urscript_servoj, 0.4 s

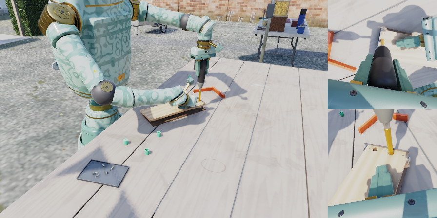R joints 52 14 -71 71 109 -45 128, 480 102 51, 4 86 -52, 100 -4 0, 0. L joints 82 33 -77 95 117 -118 64, 505 155 189, 0 0 -100, -57 -82 0, 36. Torso joints 322. Base. Camera 813 -886 577, -38 79 -48, 90 44 0
servoj([0.8999, 0.2417, -1.2393, 1.2475, 1.8958, -0.7780, 2.2389]) # right
rq_move(255) # right
servoj([1.4378, 0.5779, -1.3404, 1.6529, 2.0491, -2.0577, 1.1231]) # left
rq_move(172) # left
set_torso([0.322])
set_base([0.000, 0.000, 0.0000])

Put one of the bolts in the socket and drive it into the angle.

servoj([0.9011, 0.2361, -1.2462, 1.2331, 1.8900, -0.7818, 2.2415]) # right
servoj([1.4249, 0.5769, -1.3382, 1.6481, 2.0322, -2.0475, 1.1123]) # left
rq_move(195) # left
set_base([0.000, 0.000, -0.0001])
